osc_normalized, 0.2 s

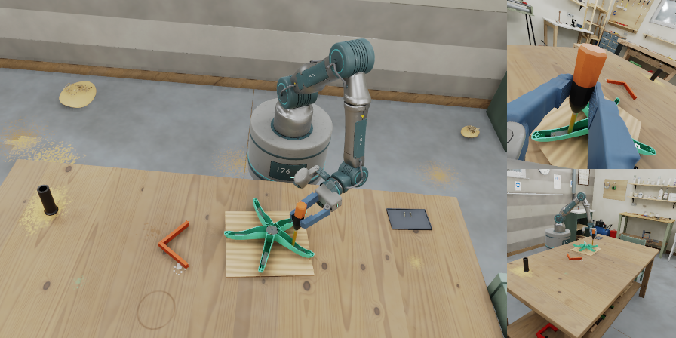R 562 5 169, 62 -75 -23, -77 -64 1, 31. Base. Camera 1503 -129 1283, -71 -1 -70, -6 100 6

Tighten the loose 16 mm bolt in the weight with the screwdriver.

[0.044, 0.072, 0.006, -0.129, 0.081, -0.002, 0.51, 0.000, 0.000, 0.000]
